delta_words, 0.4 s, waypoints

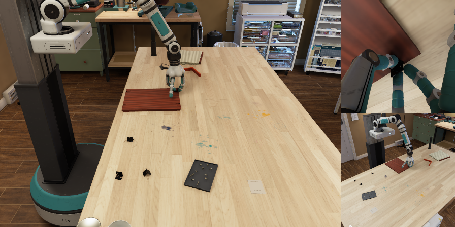R 36 718 1475, 9 100 -2, 100 -9 -1, 15, tips 0 -14 145, 108 -35 134, 10 14 147, -10 13 147, -106 -34 134. Base. Camera 1505, 0 52 86, 100 0 0

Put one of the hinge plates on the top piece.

R right 1 up 15 near 1 tipleft 1 open 5t500492502i505498495r499502500l494498495 B500500500
